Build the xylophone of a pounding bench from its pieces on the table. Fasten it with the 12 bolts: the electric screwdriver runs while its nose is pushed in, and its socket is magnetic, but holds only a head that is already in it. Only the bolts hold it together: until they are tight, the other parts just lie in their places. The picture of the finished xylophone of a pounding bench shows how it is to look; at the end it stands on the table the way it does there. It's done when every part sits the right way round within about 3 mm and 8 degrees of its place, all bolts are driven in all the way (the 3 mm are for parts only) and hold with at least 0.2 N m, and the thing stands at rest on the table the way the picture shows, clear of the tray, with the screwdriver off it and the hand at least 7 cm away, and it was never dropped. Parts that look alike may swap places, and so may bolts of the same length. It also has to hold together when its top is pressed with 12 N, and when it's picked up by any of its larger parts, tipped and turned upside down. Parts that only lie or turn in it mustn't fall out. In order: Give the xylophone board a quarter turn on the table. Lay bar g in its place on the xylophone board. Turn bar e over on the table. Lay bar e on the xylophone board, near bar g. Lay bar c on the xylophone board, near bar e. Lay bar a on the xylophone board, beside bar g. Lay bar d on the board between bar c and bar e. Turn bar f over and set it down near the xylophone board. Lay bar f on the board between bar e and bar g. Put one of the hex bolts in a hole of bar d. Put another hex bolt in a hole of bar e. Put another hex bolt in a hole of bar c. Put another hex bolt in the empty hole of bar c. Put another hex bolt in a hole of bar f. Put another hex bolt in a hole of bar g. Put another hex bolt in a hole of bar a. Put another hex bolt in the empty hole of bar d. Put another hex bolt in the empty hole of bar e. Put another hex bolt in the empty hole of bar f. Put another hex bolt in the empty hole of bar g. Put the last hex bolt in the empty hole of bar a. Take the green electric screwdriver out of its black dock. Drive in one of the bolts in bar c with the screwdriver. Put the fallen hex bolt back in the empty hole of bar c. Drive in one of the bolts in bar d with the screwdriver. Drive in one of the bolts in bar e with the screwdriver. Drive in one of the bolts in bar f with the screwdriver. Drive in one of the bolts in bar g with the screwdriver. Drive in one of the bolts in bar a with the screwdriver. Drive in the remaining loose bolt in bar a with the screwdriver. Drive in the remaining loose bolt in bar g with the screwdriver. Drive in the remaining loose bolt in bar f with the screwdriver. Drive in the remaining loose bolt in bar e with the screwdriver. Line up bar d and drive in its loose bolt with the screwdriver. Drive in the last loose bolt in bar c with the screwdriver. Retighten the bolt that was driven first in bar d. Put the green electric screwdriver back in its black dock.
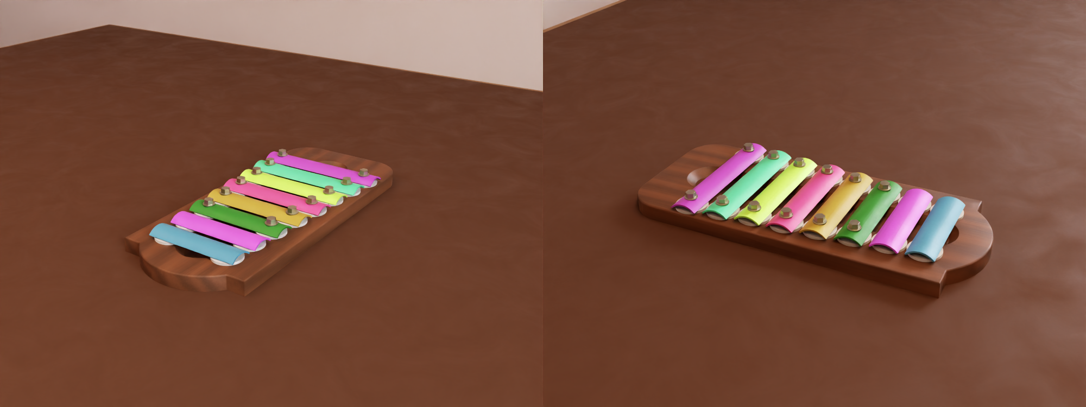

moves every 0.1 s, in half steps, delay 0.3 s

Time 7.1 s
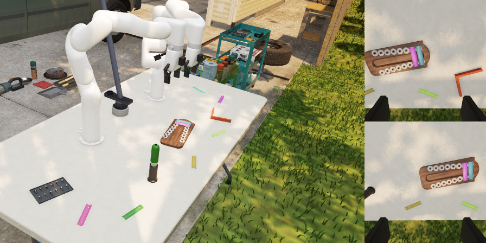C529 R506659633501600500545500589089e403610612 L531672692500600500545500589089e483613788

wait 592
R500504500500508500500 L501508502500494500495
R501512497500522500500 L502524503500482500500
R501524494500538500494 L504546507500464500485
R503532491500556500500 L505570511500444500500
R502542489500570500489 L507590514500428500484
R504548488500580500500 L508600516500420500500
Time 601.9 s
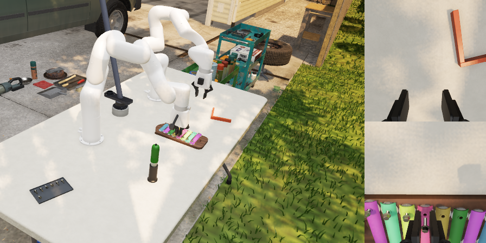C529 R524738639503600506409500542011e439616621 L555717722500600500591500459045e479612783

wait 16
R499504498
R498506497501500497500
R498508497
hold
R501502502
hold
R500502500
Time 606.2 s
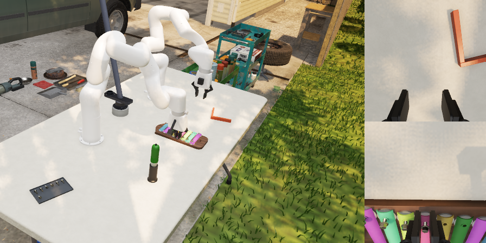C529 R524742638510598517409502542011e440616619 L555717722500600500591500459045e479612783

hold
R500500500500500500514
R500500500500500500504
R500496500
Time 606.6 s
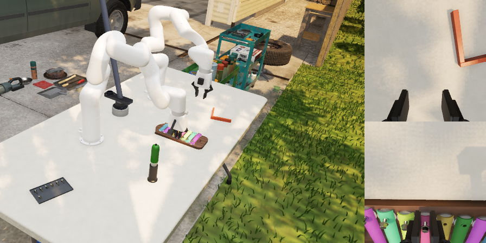C529 R524742638510598517409502542011e439616619 L555717722500600500591500459045e479612783

R500486500
R500478500
R502474499
R500480500
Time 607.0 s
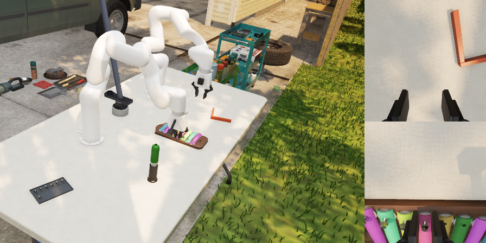C529 R523741638510598517409502542014e439616619 L555717722500600500591500459045e479612783

hold
hold
hold
hold
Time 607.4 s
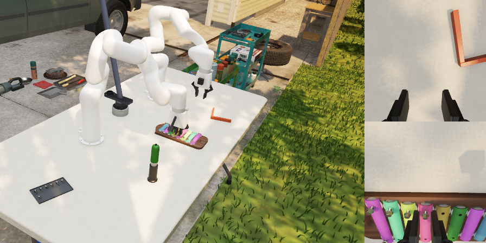C529 R523737638510598517409502542015e436614619 L555717722500600500591500459045e479612783

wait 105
R497500492498500501500
R490500478497500502500
R479498454495502503500
R466498431492502506500
R456498412487500506500
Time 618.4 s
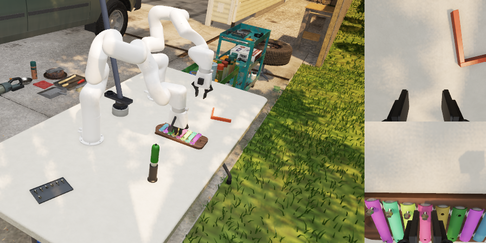C529 R523737637509598516409502542015e436614619 L555717722500600500591500459045e479612783

R450498406487496506500
R444500405487492506500
R438500407489486505500
R435500413489482505500
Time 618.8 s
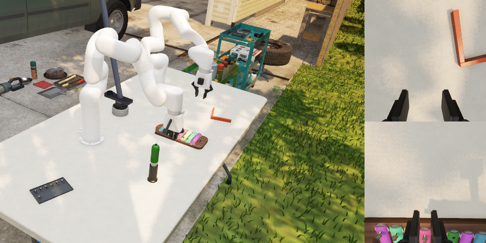C529 R516737622506599509409502542015e431613618 L555717722500600500591500459045e479612783

R431500414489478505500
R428500416491474504500
R428500416492472503500
R425500416491468501500
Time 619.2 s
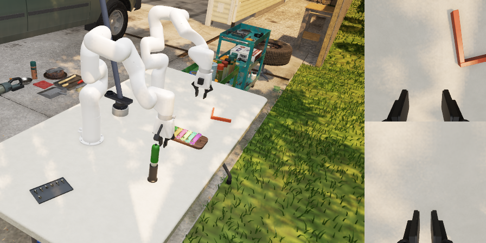C529 R502737603502600501405502531015e422611617 L555717722500600500591500459045e479612783

R425500420491466501500
R425500420491466501500
R425500420491466501500
R423502419491464501500
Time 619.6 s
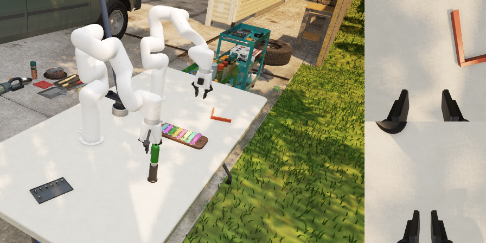C529 R487737585501600495400502510015e412610617 L555717722500600500591500459045e479612783

R424502421493464500500
R421500418492466498500
R423500419492466498500
R425502423492464498500
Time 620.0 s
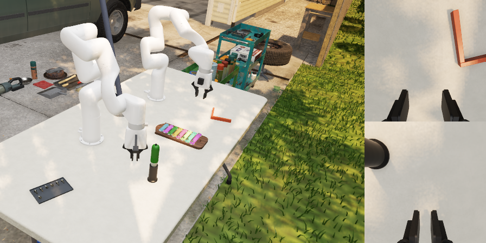C529 R471737568503599490401501484015e403610618 L555717722500600500591500459045e479612783

R424500421491464497500
R423500424489466495500
R419500424488468493500e480504487
R414500428483470489500
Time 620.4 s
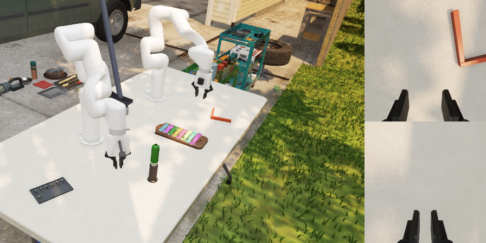C529 R454737551508599485409501459015e399611619 L555717722500600500591500459045e479612783

R414498435478472486500
R405496443472476480500
R401496453468480473500
R395500469463486467500
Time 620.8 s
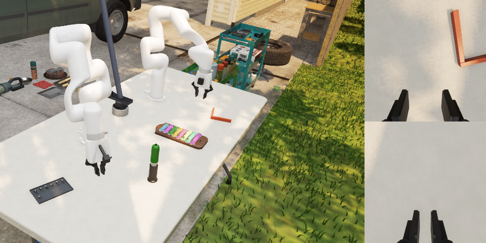C529 R436737536518596479421501439015e394611616 L555717722500600500591500459045e479612783

R396500485459492460500
R394500496456498455500
R403500499456500455500
R423504500463500462500
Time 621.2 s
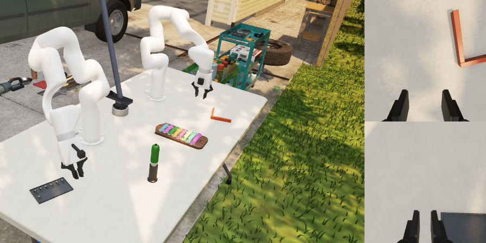C529 R415736527540583461430500429015e372620619 L555717722500600500591500459045e479612783

R452514500477500477500
R474522500487500487500
R492524498
R494524499
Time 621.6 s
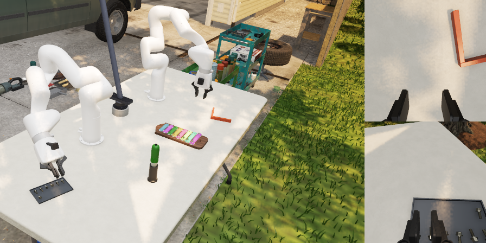C529 R397737527560554441430500428015e348656649 L555717722500600500591500459045e479612783

hold
hold
hold
hold
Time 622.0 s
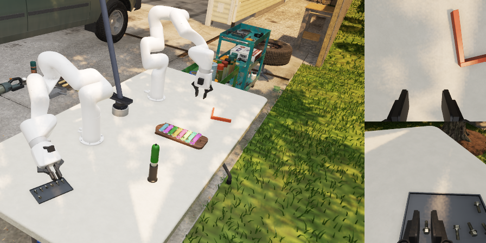C529 R395742527562550439430500428015e346667653 L555717722500600500591500459045e479612783

hold
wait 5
R502502499
R501504497500498500500
R501506497
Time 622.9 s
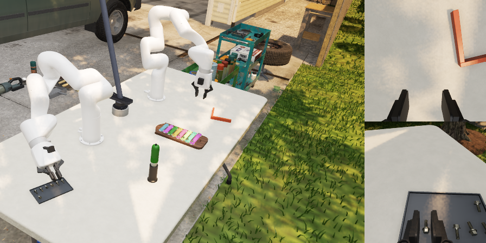C529 R395742527562550439430500428015e346667653 L555717722500600500591500459045e479612783

R499508498
R502508499
R499508498
R500510500
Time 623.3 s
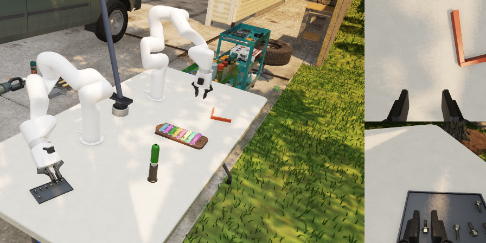C529 R395743527563550440431500428015e346667652 L555717722500600500591500459045e479612783

R500510500
hold
hold
R500500500500500500493
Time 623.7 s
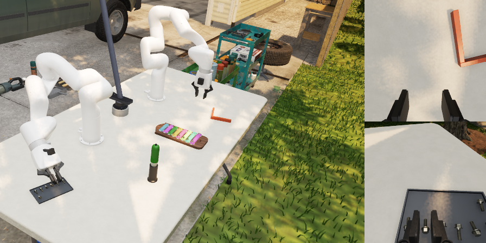C529 R395745527563550440431500428015e345668651 L555717722500600500591500459045e479612783

hold
hold
hold
hold
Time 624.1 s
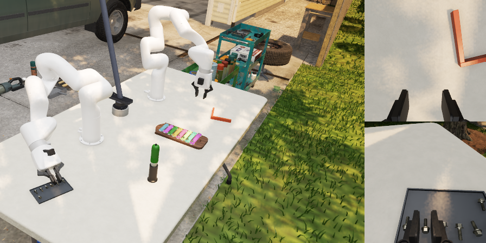C529 R395745527563550440431500428013e345669651 L555717722500600500591500459045e479612783

R500500500500500500496
R500500500500500500504
hold
hold
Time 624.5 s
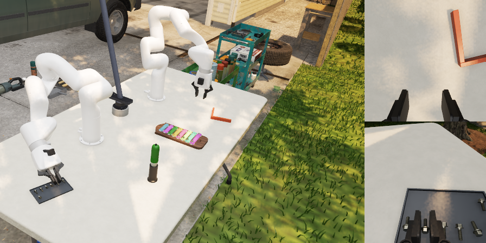C529 R395745527563550440431500428010e345669651 L555717722500600500591500459045e479612783

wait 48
R500498500
R500488500
R501472502
R516464502508502509500
R538464499520502520500
R568474498534502533500
